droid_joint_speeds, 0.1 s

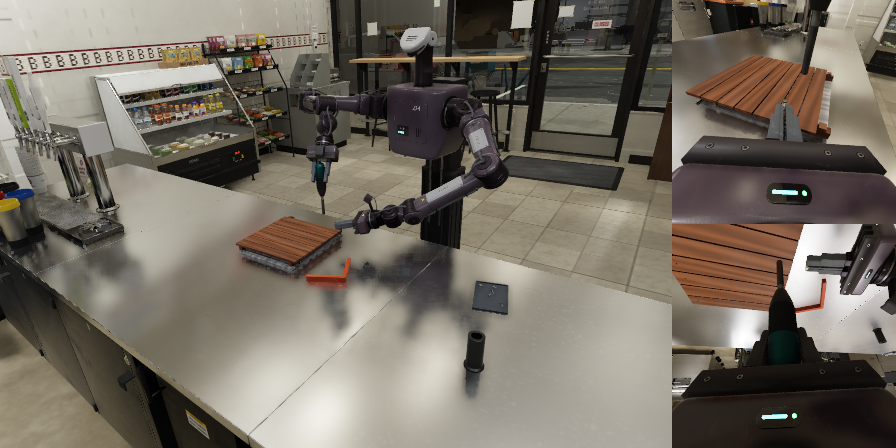R joints 99 46 -90 112 -66 -12 126, 553 -83 263, 50 29 -82, -50 87 0, 36. L joints 58 45 -103 96 16 5 -119, 533 -18 88, 49 -84 -25, -86 -51 0, 2. Torso joints 702. Base. Camera 1479 1051 751, -60 -68 -42, -73 68 -6

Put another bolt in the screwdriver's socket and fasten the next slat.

[-0.03, -0.65, 0.06, -0.21, -0.15, -0.18, 0.41, 0.76, -0.17, 0.13, 0.02, -0.16, 0.29, 0.52, 0.02, 1.00, 0.001, 0.000, 0.000, 0.00]
